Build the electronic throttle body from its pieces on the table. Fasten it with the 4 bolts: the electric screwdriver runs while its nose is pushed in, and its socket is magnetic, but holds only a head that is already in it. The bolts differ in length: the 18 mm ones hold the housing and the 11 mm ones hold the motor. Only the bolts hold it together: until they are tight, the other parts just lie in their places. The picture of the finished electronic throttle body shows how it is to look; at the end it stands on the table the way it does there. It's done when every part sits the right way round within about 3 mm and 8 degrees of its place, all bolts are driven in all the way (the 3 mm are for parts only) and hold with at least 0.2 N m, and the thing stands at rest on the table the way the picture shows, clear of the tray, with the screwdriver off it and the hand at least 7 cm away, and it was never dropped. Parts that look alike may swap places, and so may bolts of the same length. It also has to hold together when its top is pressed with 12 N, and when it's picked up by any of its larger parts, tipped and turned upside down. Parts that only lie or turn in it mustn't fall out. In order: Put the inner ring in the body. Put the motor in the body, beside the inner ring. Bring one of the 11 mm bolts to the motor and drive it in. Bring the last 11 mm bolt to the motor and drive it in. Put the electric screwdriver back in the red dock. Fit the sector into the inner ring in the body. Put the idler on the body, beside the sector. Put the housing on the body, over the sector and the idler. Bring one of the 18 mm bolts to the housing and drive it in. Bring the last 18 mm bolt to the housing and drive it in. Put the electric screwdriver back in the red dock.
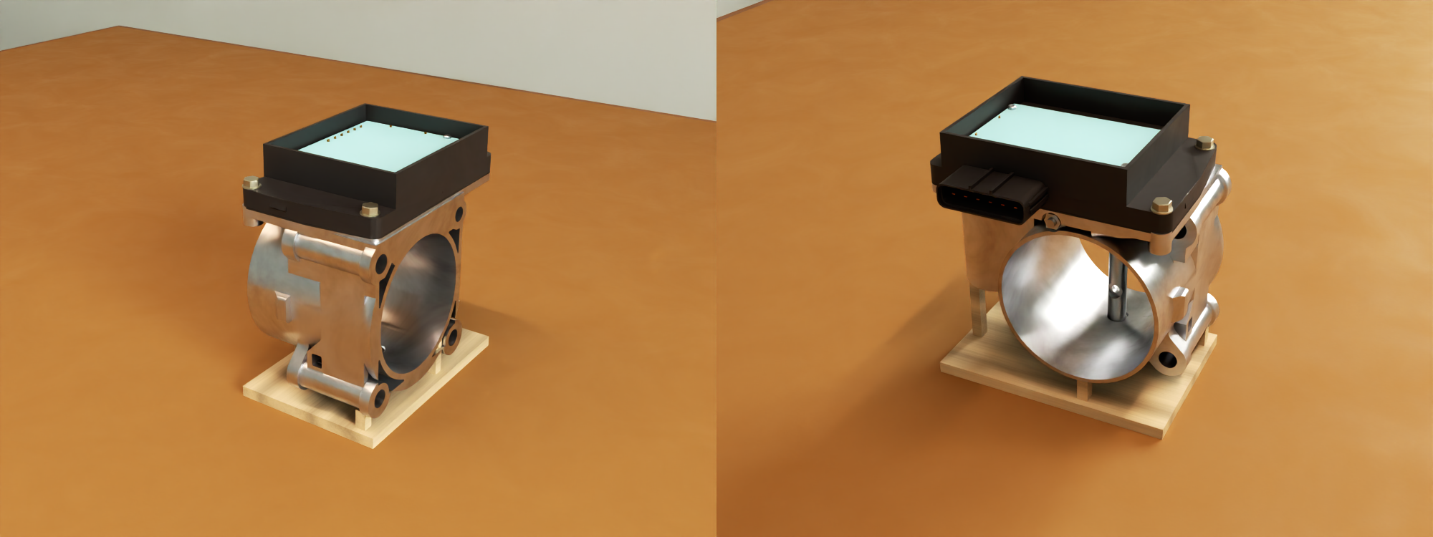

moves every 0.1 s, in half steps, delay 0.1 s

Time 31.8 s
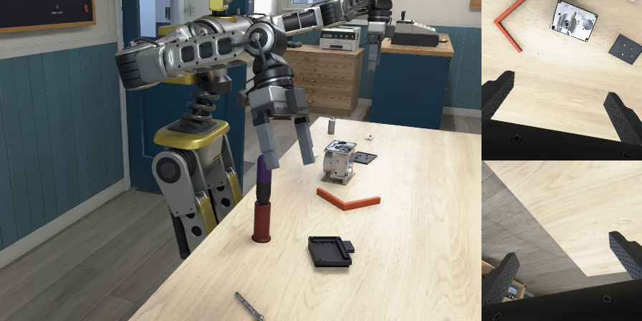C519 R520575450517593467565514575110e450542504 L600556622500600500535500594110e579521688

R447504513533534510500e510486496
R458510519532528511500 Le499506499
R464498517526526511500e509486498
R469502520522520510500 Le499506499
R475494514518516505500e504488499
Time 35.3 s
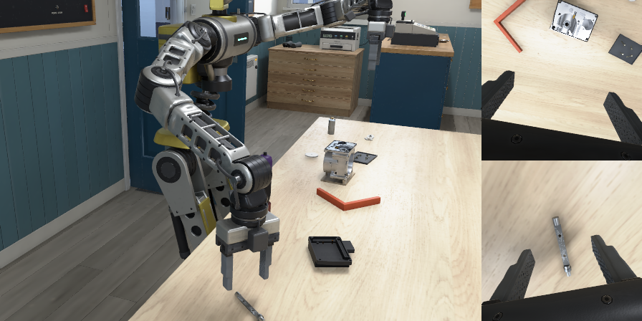C519 R506637457500600500586500550070e459554505 L600555622500600500535500594110e579521688

hold
hold
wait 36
R499504501500500500484
R495510507
R491520511500502500471
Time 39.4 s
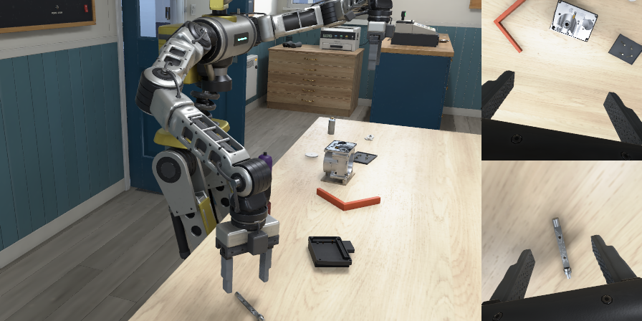C519 R505638457500600500586500550054e459554505 L600555622500600500535500594110e579521688

R488534514
R489540512500502500500
R494536508501502501500
R497524503
hold
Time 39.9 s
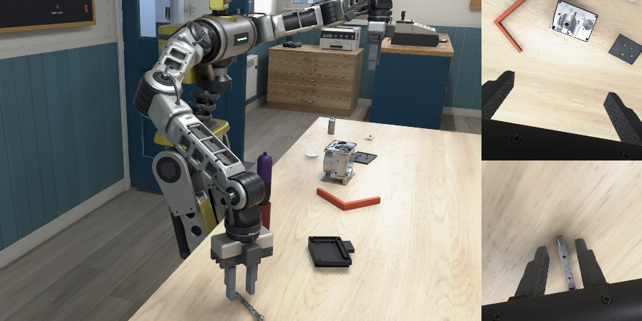C519 R503646460499600500587501549033e459558505 L600555622500600500535500594110e579521688

R500502500500500500503
R500500500499500499467
hold
hold
hold
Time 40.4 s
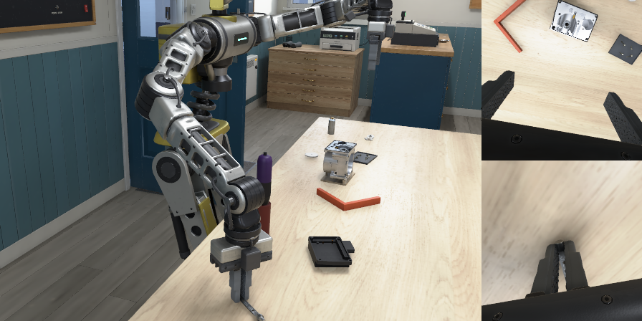C519 R503647460500600500587500549009e459557505 L600555622500600500535500594110e579521688

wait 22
R501496501
R501482501 L496500496499494501500
R503462503500498500500 L492502491496486501494e497492500
R511440515504490499500e481460493 L487502482494478503500
R518424532510482496500 L483502478493468504490
